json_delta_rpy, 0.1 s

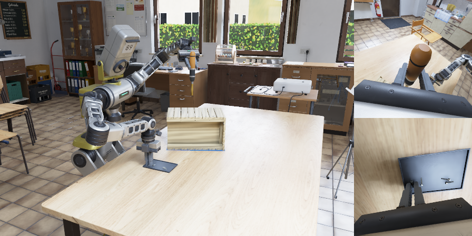R 326 -198 15, 0 0 -100, 100 -7 0, 8. L 481 63 462, 43 -74 -51, -86 -50 0, 30. Base. Camera 846 -1460 662, -27 92 -29, 96 28 0

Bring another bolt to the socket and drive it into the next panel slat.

{"right": {"grip": 0.00}, "left": {"grip": 0.00}}
